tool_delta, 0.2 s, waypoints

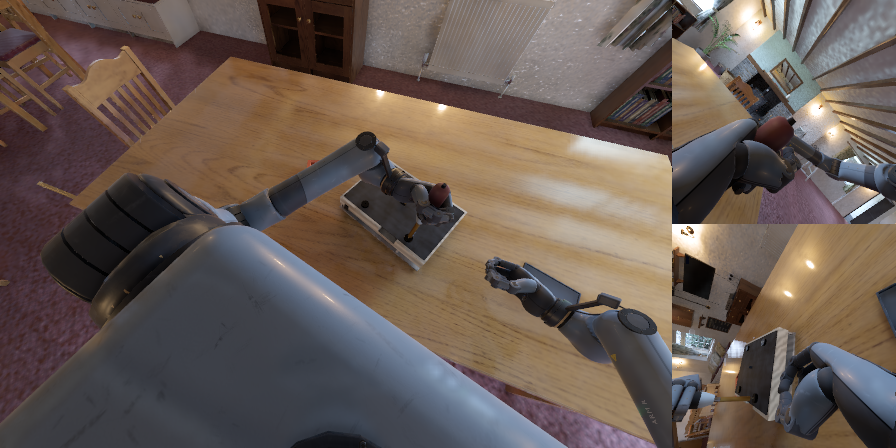R 362 543 161, -95 1 32, 27 54 79, 0, tips 17 39 108, 24 50 109, 6 44 72, -13 41 64. L 205 398 199, 9 -2 -100, -100 1 -9, 0, tips 38 -58 105, 24 -37 70, 6 -36 70, -12 -32 64. Base. Head 35 62. Camera 650, 0 88 47, 100 0 0

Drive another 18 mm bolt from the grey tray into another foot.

R500500500500500500500t500500500i500500499m500500499r500500500 L500498502499499500500t500497499i501491486m501492488r499490491 B500500500 E500500
